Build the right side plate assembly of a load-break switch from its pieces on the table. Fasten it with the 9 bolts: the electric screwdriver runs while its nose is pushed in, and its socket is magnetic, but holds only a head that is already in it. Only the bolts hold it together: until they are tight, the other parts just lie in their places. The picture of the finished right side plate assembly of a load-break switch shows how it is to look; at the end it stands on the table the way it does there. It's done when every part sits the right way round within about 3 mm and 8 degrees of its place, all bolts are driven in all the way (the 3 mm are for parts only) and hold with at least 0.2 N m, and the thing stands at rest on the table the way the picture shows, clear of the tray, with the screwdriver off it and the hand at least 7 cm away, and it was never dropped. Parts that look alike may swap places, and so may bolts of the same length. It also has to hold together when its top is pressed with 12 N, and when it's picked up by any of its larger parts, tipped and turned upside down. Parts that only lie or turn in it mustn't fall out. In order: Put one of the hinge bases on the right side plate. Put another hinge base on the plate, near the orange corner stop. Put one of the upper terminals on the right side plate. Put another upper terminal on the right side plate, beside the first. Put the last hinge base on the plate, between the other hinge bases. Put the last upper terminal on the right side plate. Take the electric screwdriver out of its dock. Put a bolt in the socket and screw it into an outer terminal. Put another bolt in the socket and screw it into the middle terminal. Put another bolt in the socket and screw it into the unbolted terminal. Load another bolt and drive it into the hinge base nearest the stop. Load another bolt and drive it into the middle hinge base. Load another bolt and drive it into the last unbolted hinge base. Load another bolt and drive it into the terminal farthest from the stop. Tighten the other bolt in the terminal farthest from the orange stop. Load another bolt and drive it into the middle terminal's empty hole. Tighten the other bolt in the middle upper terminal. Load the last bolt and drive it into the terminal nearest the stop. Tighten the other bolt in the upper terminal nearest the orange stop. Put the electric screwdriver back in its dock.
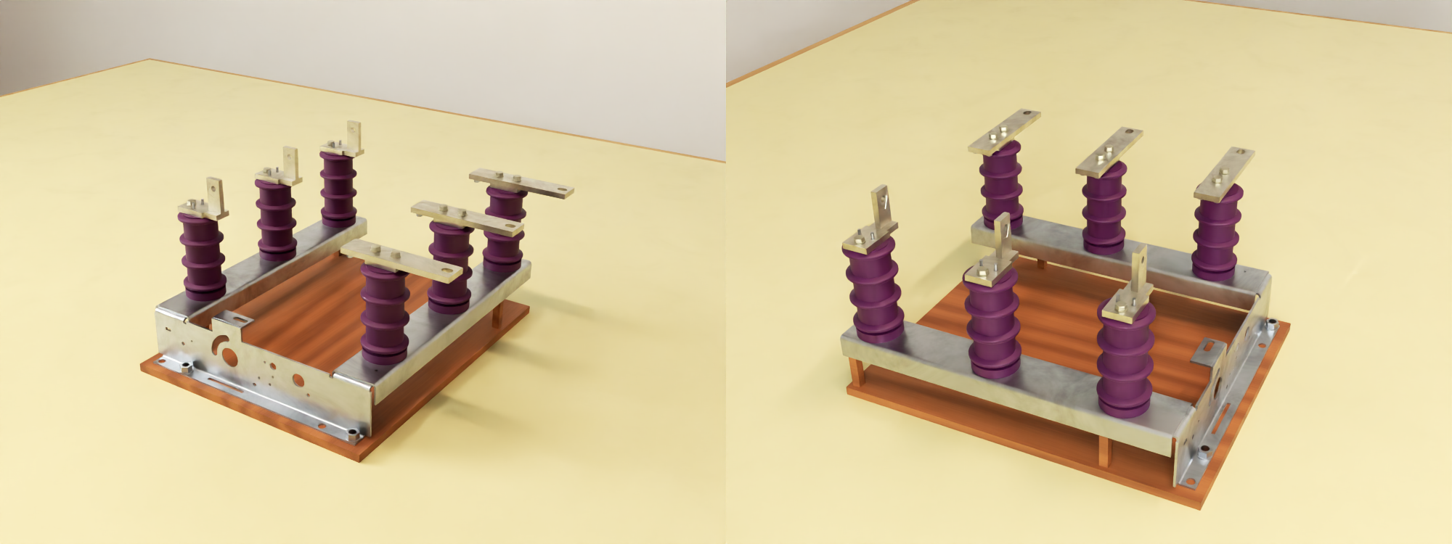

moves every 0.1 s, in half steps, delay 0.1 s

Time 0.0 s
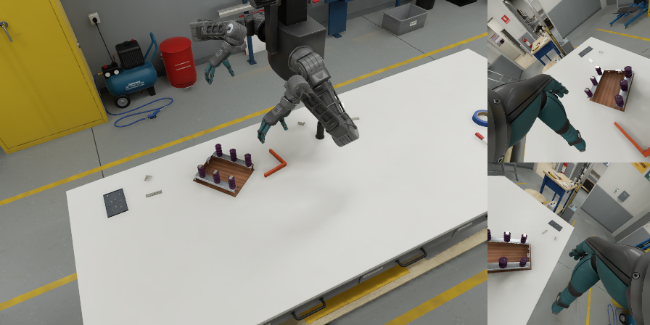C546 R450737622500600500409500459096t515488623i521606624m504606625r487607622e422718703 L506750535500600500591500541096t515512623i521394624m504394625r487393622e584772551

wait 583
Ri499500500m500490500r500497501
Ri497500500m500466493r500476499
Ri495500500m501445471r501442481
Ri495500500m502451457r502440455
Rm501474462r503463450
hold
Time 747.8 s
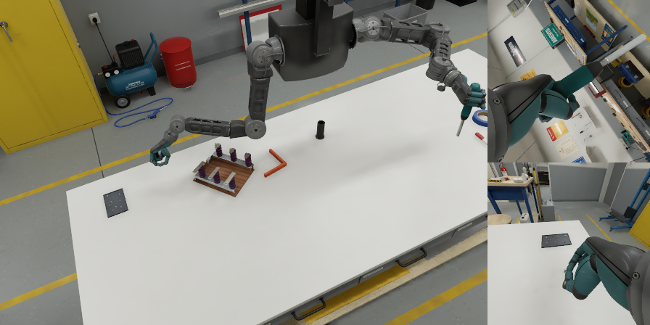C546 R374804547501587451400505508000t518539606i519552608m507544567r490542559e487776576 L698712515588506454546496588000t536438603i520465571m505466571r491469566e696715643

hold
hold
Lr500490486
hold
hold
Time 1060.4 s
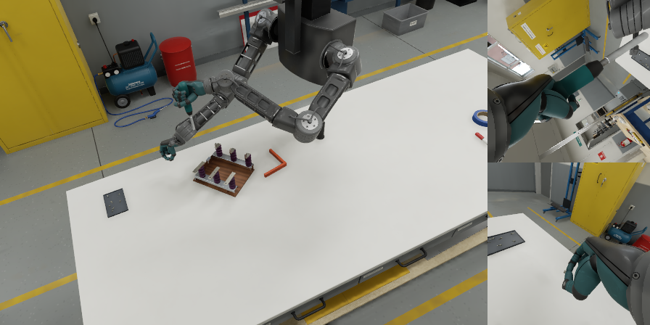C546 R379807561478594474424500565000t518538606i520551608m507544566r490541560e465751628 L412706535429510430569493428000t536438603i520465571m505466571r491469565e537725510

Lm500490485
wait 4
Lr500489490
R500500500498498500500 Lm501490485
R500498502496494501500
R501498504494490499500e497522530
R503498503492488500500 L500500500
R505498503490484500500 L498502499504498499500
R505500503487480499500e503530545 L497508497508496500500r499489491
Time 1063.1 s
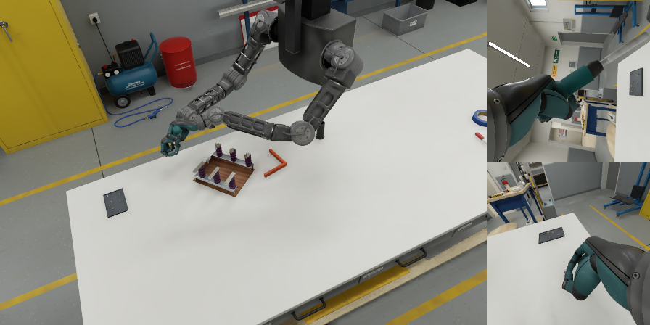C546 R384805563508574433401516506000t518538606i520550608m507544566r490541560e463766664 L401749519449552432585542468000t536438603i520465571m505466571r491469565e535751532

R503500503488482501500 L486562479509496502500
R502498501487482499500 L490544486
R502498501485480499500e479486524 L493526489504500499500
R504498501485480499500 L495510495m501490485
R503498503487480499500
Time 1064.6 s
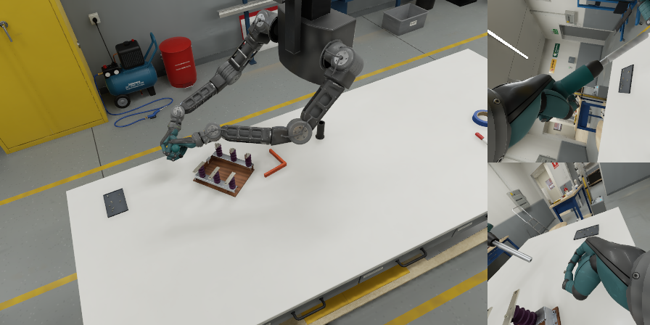C546 R388804564543550425411509455000t518538606i520550608m507544566r490541560e456761669 L398765514450556434586544473000t536438603i519465571m506466571r492469565e533753537

hold
hold
Lr498489491
hold
hold
Lm500490485
hold
hold
hold
Lr499489490
hold
hold
Li502491485
hold
Lr500489491
hold
hold
hold
hold
hold
Lr499489490
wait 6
Lr498489491
hold
hold
hold
hold
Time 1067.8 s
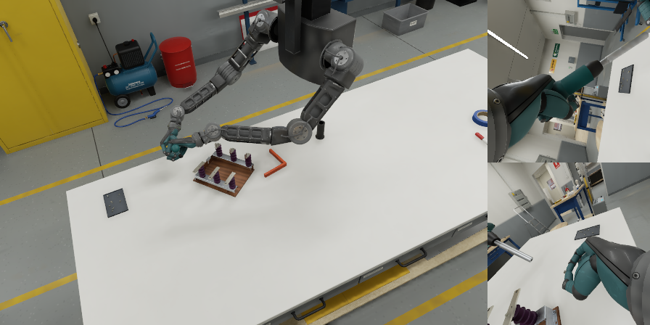C546 R388804564543550425411508455000t518538606i520550608m507544566r490541560e456761669 L398765514450556434586544473000t536438603i520465571m505466571r491469565e533753537

hold
Lr499489490
hold
Ri500497498
hold
hold
hold
hold
hold
Lr500489491
hold
hold
hold
hold
Lr499489490
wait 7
Lr498489491
hold
hold
hold
hold
hold
Lr499489490
Li501491485
hold
hold
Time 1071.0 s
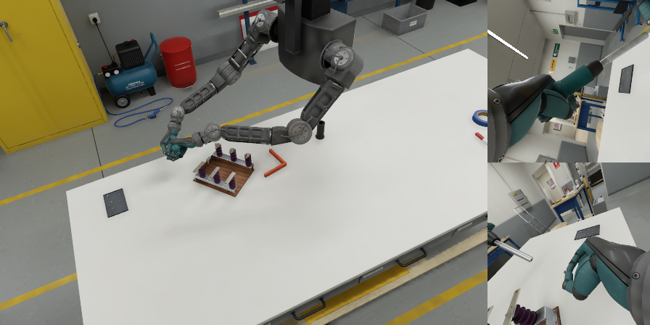C546 R388804564543550425411508455000t518538606i519550608m507544566r490541560e456761669 L398765514450556434586544473000t536438603i519465571m505466571r491469565e533753537

hold
hold
hold
Lr500489491
hold
hold
hold
hold
hold
Lr499489490
hold
Li502492485
hold
hold
hold
hold
hold
hold
Lr498489491
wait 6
Lr499489490
hold
hold
hold
hold
hold
Lr500489491
hold
L500498500502500501500
L499502504501500504500
L496506509499502506500
L491514515498502509500
L488520519497504511500
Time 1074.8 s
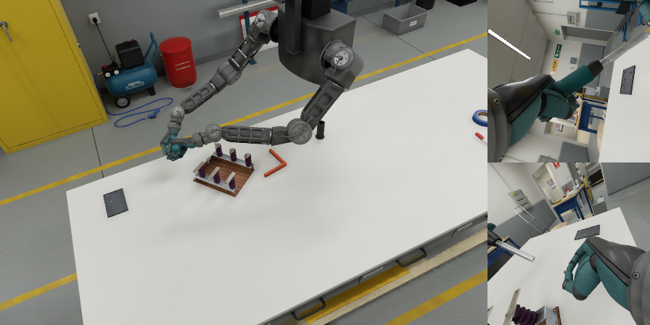C546 R388804564543550425411508455000t518538606i519550608m507544566r490541560e456761669 L398766515448554434584547473000t536438603i520465571m505466571r491469565e533754538

L486522526497506511500m499490485r499489490e496514532
L486524528498506509500e494508526
L487522522499506506500
L490518519499506504500e494502518
L493512514m500490485e495500505
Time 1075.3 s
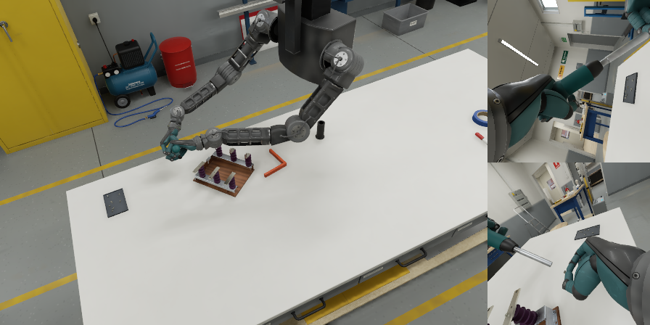C546 R388804564543550425411508455000t518538606i519550608m507544566r490541560e456761669 L394772521441547435578553467000t536438603i520465571m505466571r491469565e532757547

L496506509500502502500e496496499
L497502503r498489491
hold
hold
hold
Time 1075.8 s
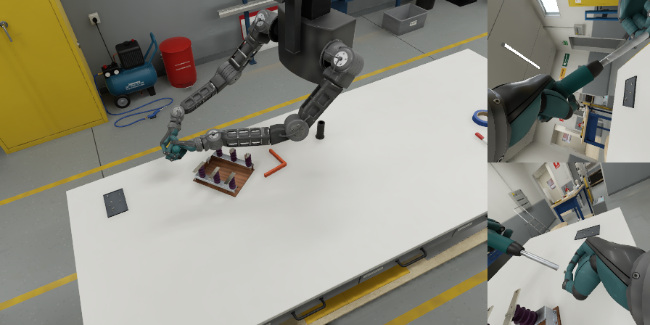C546 R388804564543550425411508455000t518538606i519550608m507544566r490541560e456761669 L393774523439546436577554465000t536438603i520465571m505466571r491469565e531757548

Lm501490485
hold
hold
hold
Li501491485r499489490
hold
hold
hold
hold
Lm500490485r500489491
hold
hold
hold
hold
hold
hold
Lr499489490
hold
hold
hold
hold
Lr498489491
hold
Li502492485
hold
hold
hold
hold
hold
Lr499489490
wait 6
Lr500489491
hold
hold
hold
hold
hold
Lr499489491
hold
hold
hold
Lr498489490
hold
hold
hold
hold
Lm499490485
hold
hold
Lr499489491
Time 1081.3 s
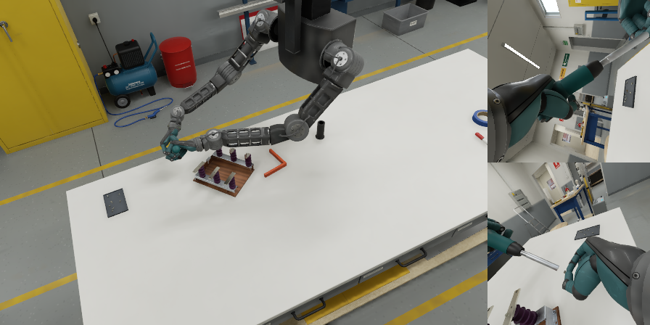C546 R388804564543550425411508455000t518538606i519550608m507544566r490541560e456761669 L393773523439546436577554465000t536438603i520465571m505466571r491469565e531757548

Lm500490485
hold
hold
Li501491485
Lm501490485
hold
Lr500489490
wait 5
Lr499489491
hold
hold
hold
hold
Lm500490485
L499506502501498498500e497498497
L499514504503496497500r498489490
L499514506503496495500e495496497
L498510507503496495500i502492485e494492491
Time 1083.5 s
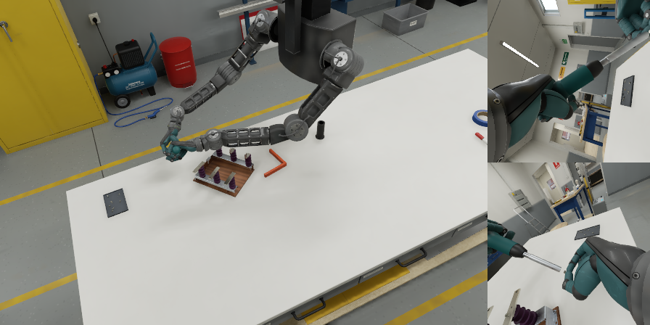C546 R388804564543550425411508455000t518538606i519550608m507544566r490541560e456761669 L393776524440547435578553467000t536438603i519465571m506466571r491469565e531757548

L497506503
Le496492493
L499502502
Lr499489491e497492488
L499500502
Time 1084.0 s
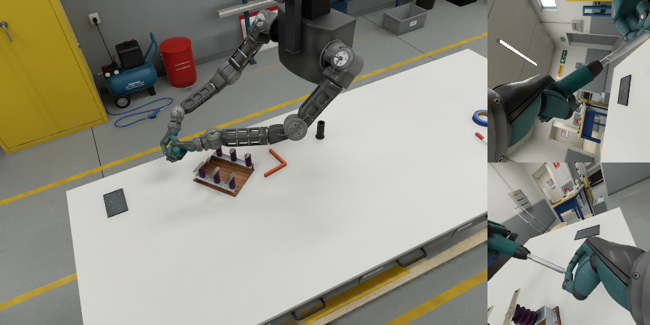C546 R388804564543550425411508455000t518538606i519550608m507544566r490541560e456761669 L393777525442548434579552468000t536438603i520465571m505466571r491469565e530755546

Ri501497497 L499498502e497494488
hold
L499498502e497492488
hold
hold
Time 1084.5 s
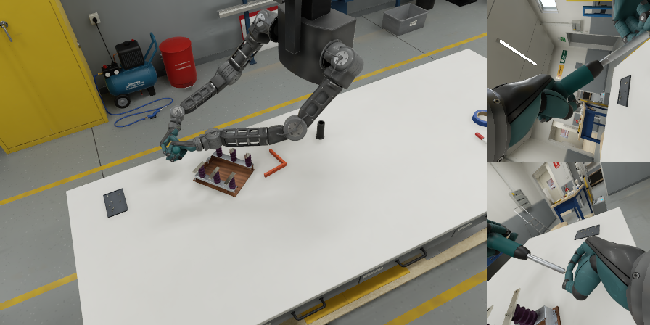C546 R388804564543550425411508455000t518538606i520551608m507544566r490541560e456761669 L393777525442548434579552468000t536438603i520465571m505466571r491469565e530754544

hold
L500500498
L498500499
L498500499r500489490
R498498500 L498500499
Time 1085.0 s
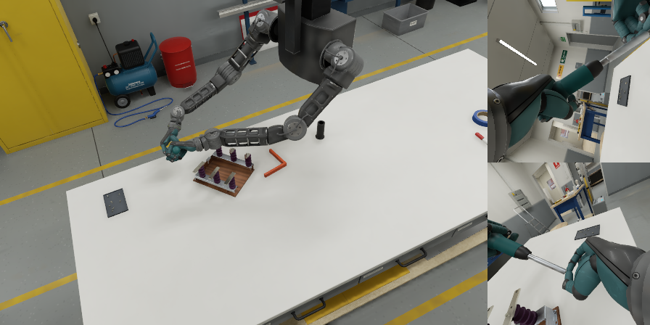C546 R388804564543550425411508455000t518538606i520551608m507544566r490541560e456761669 L393777525442548435579552468000t536438603i520465571m505466571r491469565e530753543

L498498500
hold
L500498502
R500500500 Lr499489491
L500500500
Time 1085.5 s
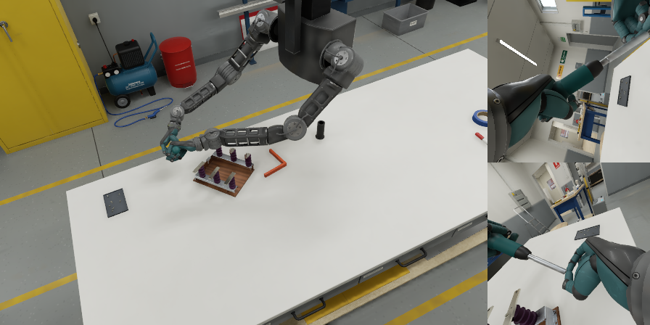C546 R388803564543550425411508455000t518538606i520551608m507544566r490541560e456761669 L393777525442548435579552468000t536438603i520465571m506466571r491469565e529753543

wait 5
Lr498489490
Lm499490485
hold
Li501491485
hold
Lm500490485
Lr499489491
hold
hold
Lm501490485
Ri500497498
hold
hold
hold
Lr500489490
Li502491485
hold
hold
hold
hold
Lm500490485r499489491
hold
hold
hold
L498500500
hold
Lr498489490
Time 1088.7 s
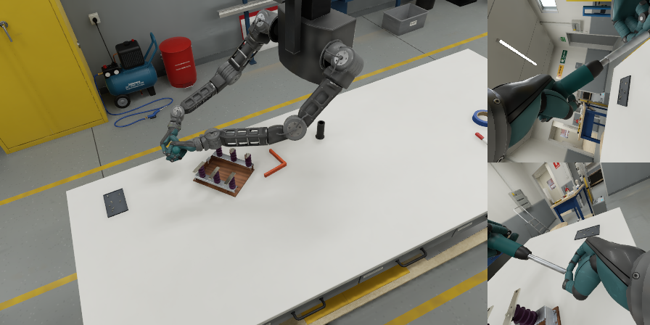C546 R388804564543550425411508455000t518538606i519551608m507544566r490541560e456761669 L392777525442548435579552468000t536438603i520465571m506466571r491469565e529753544

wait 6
Lr499489491
hold
hold
hold
Lm499490485
R498500500t500502500
R499502502t500501500m500500501
R497504505r500500501
R498506507i500498498m500500502 Lm500490485
R496508507
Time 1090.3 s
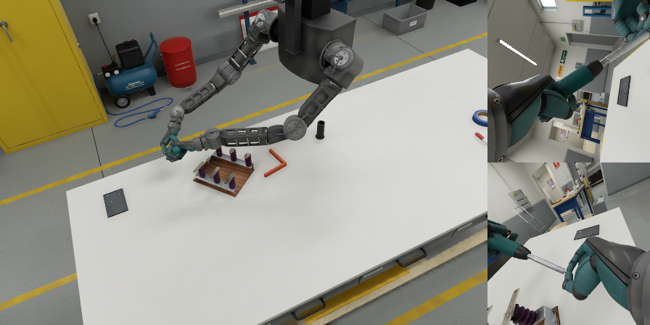C546 R388804565543550425411508455000t518538606i519551608m507543567r490541560e456761669 L392777525442548434579552468000t536438603i520465571m505466571r491469565e529753544

R496510507m500500502r500500501
R496510509i500499500 Lr500489490
R496512509t500501499
R496510507r500499501 Lm501490485
hold
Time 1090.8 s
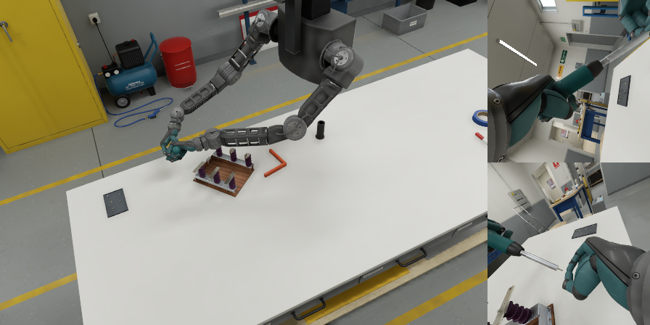C546 R387807567543550425411508455000t518539606i519550607m507543569r490541561e457761669 L392777525442548434579552468000t536438603i520465571m505466571r491469565e529753544

hold
hold
hold
Rm500500501 Lr499489491
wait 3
Lm500490485r498489490
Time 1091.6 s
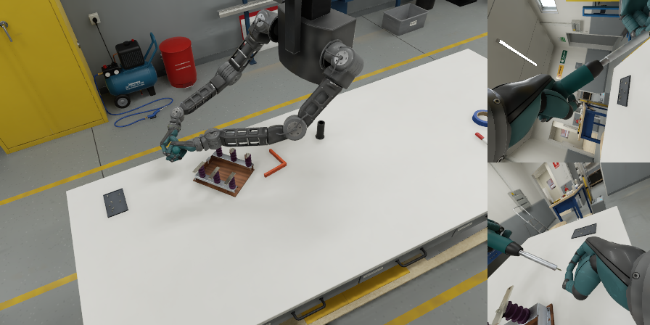C546 R387807567543550425411508455000t518539606i519550607m507543570r490540562e457761668 L392777525442548434579552468000t536438603i520465571m506466571r491469565e529753544

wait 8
Lr499489491
hold
hold
hold
hold
Li501491485
hold
hold
Lm500490485
Lr500489490
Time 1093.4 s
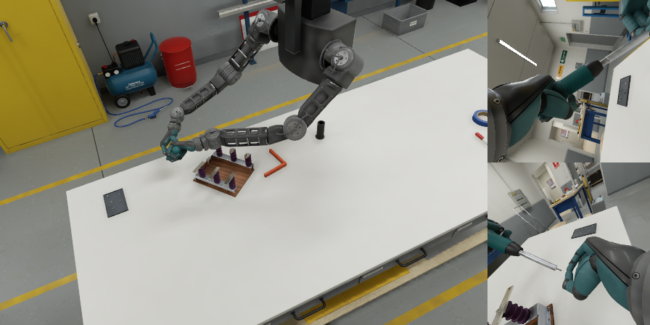C546 R387807567543550425411508455000t518539606i519550607m507543570r490540562e457761668 L392777525442548434579552468000t536438603i519465571m505466571r491469565e529753544

hold
hold
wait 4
Lr499489491
hold
hold
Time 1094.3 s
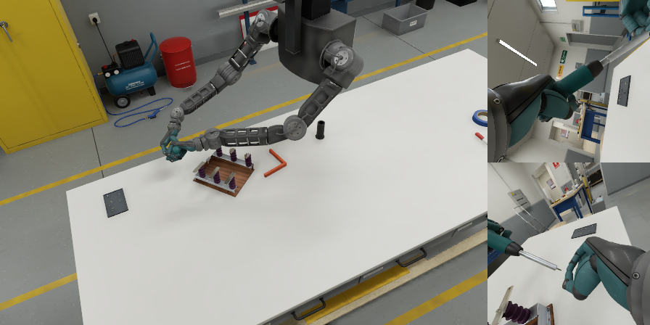C546 R387807567543550425411508455000t518539606i519550607m507543570r490540562e457761668 L392777525442548434579552468000t536438603i519465571m505466571r491469565e529753544

hold
Li502491485
hold
Lr498489490
hold
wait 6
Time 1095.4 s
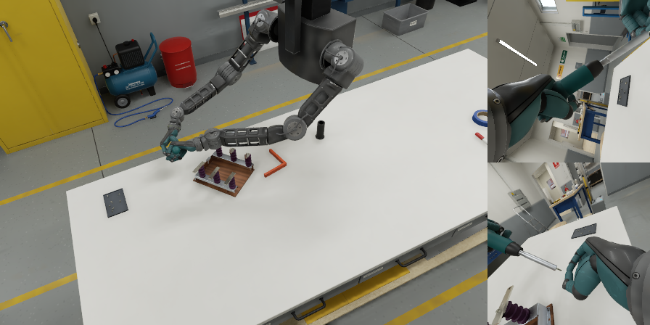C546 R387807567543550425411508455000t518539606i519550607m507543570r490540562e457761668 L392777525442548434579552468000t536438603i520465571m505466571r491469565e529753544

Lr499489491
hold
hold
hold
hold
hold
Lr500489490
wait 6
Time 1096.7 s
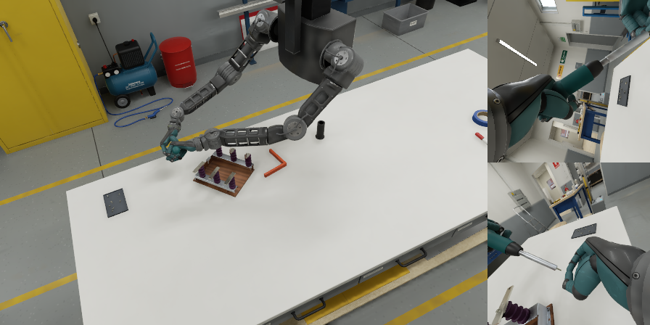C546 R387807567543550425411508455000t518539606i519550607m507543570r490540562e457761668 L392777525442548434579552468000t536438603i520465571m505466571r491469565e529753544

Lr499489491
hold
hold
hold
hold
Lr498489490
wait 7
Lr499489491
hold
hold
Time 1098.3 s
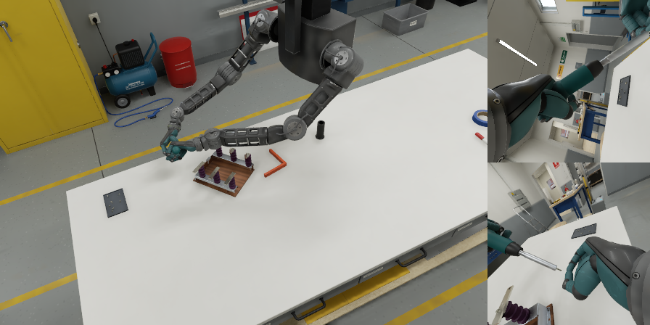C546 R387807567543550425411508455000t518539606i519550607m507543570r490540562e457761668 L392777525442548434579552468000t536438603i520465571m505466571r491469565e529753544

hold
hold
hold
hold
hold
Lr500489490
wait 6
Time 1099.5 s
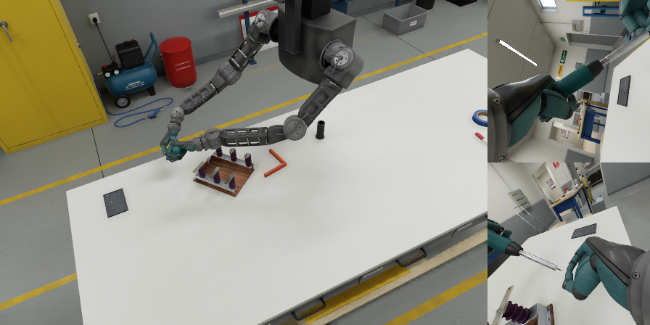C546 R387807567543550425411508455000t518539606i519550607m507543570r490540562e457761668 L392777525442548434579552468000t536438603i520465571m505466571r491469565e529753544

Lr499489491
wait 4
L500496498r498489490
L503492495
L508484492500500498500
L520474489495500497500
L533464490486502495500
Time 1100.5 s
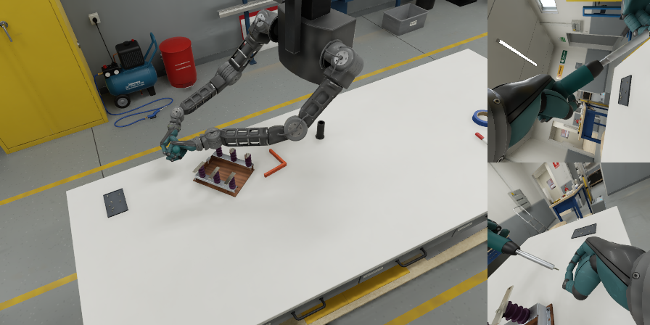C546 R387807567543550425411508455000t518539606i519550607m507543570r490540562e457761668 L393776524442548434579552468000t536438603i520465571m505466571r491469565e530754542

L546458495479504491500
L556454501475506490500
L559454506470508489500
L560454508468510487500r499489491e549476430
L559454506468512487500
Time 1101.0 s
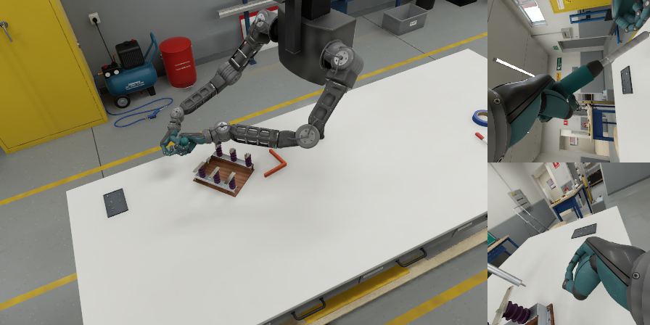C546 R387807567543550425411508455000t518539606i519550607m507543570r490540562e457761668 L406764523442537428581537455000t536438603i520465571m505466571r491469565e542754528

L557456505469514489500
L554460503467514490500
L550462502469514491500
L546464501469516493500i501491485
L539474501471514493500
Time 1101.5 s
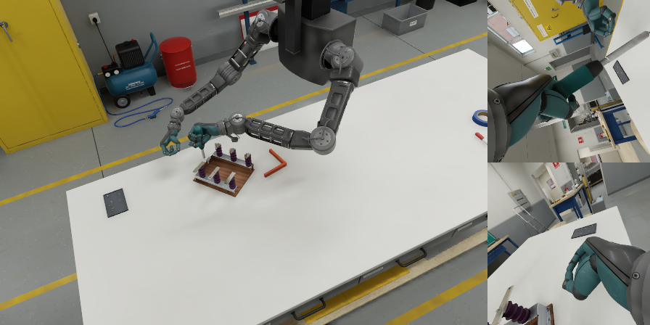C546 R387807567543550425411508455000t518539606i519550607m507543570r490540562e457761668 L422752525435520426576513437000t536438603i520465571m505466571r491469565e555745511

L533490500478512495500
L523506501484510496500r500489490
R500500500 L513520501
L506524501498502499500
L502522500e505506503
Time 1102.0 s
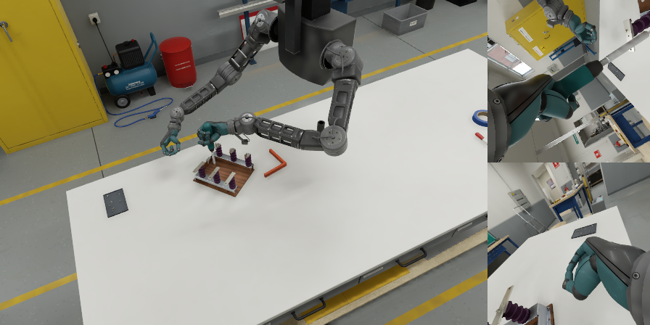C546 R387807567543550425411508455000t518539606i519550607m507543570r490540562e457761668 L429751526429509431569496428000t536438603i519465571m505466571r491469565e562740505

L500514498
L500506498
hold
Lr499489491
hold
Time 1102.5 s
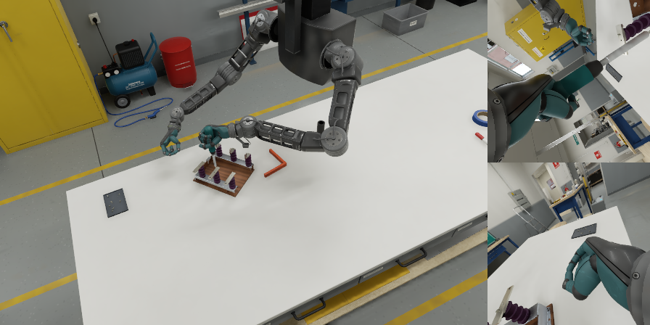C546 R387807567543550425411508455000t518539606i519550607m507543570r490540562e457761668 L430755525428508431569496428000t536438603i519465571m505466571r491469565e563742506

L498498500
hold
hold
Li502491485
Lr498489490
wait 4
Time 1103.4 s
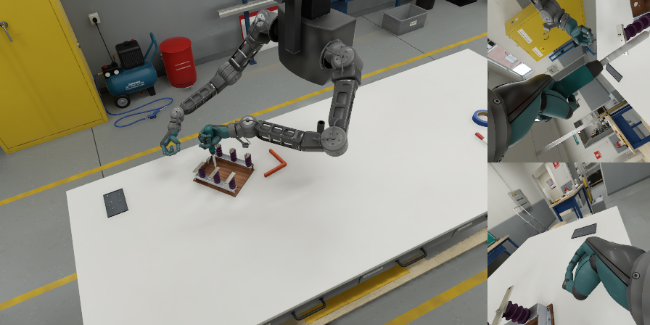C546 R387807567543550425411508455000t518539606i519550607m507543570r490540562e457761668 L430755526428508431569496428000t536438603i520465571m505466571r491469565e563742506

hold
hold
hold
Lr499489491
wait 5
Lr500489490
hold
hold
hold
hold
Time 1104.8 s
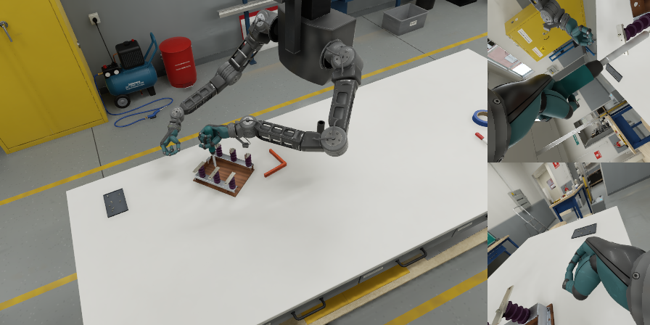C546 R387807567543550425411508455000t518539606i519550607m507543570r490540562e457761668 L430755526428508431569496428000t536438603i520465571m505466571r491469565e563742506

hold
Lr499489491
hold
hold
hold
hold
Lr498489490
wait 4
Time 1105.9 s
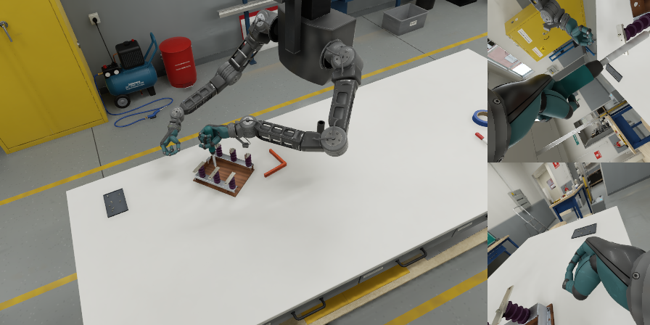C546 R387807567543550425411508455000t518539606i519550607m507543570r490540562e457761668 L430755526428508431569496428000t536438603i520465571m505466571r491469565e563742506

hold
hold
hold
hold
Lr499489491
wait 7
Lr500489490
hold
hold
hold
hold
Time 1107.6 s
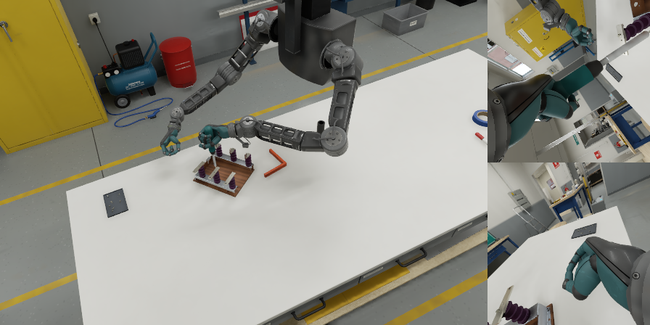C546 R387807567543550425411508455000t518539606i519550607m507543570r490540562e457761668 L430755526428508431569496428000t536438603i520465571m505466571r491469565e563742506

hold
Lr499489491
hold
hold
hold
hold
Lr498489490
Li501491485
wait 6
Lr499489491
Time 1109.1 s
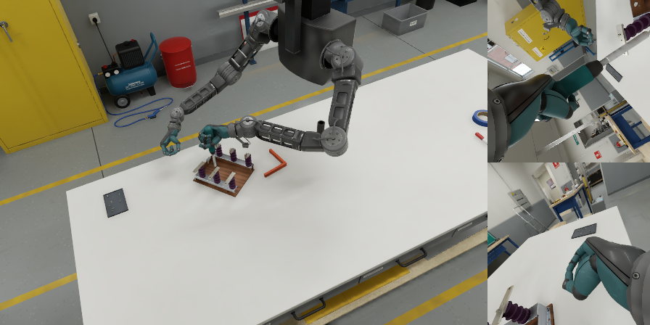C546 R387807567543550425411508455000t518539606i519550607m507543570r490540562e457761668 L430755526428508431569496428000t536438603i519465571m505466571r491469565e563742506

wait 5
Lr500489490
hold
hold
Li502491485
hold
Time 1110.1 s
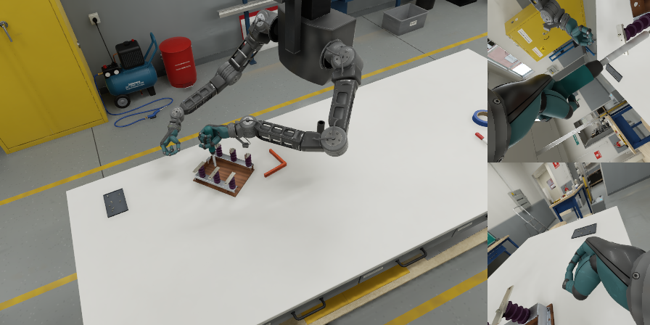C546 R387807567543550425411508455000t518539606i519550607m507543570r490540562e457761668 L430755526428508431569496428000t536438603i519465571m505466571r491469565e563742506

hold
Lr499489491
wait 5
Lr498489490
hold
L500502498
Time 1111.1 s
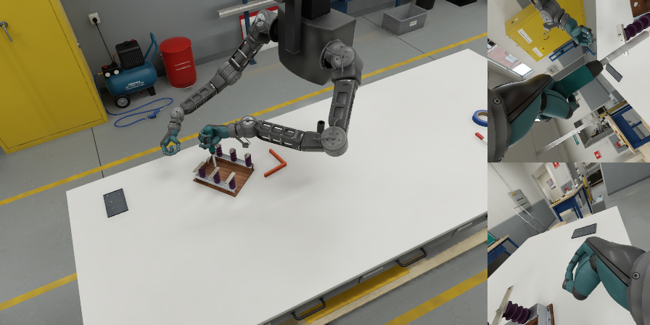C546 R387807567543550425411508455000t518539606i519550607m507543570r490540562e457761668 L430755526428508431569496428000t536438603i520465571m505466571r491469565e563742506

L501508498
L501510498
L500510498
L500508498
L500506498
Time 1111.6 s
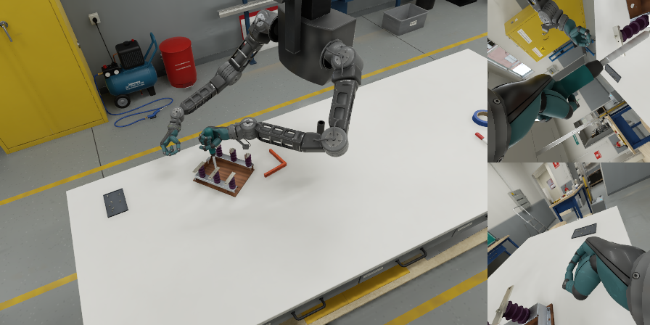C546 R387807567543550425411508455000t518539606i519550607m507543570r490540562e457761668 L430757525428508431569496428000t536438603i520465571m505466571r491469565e564743507

L500504498r499489491
L498502499
L498500499
L498498500
L500498502
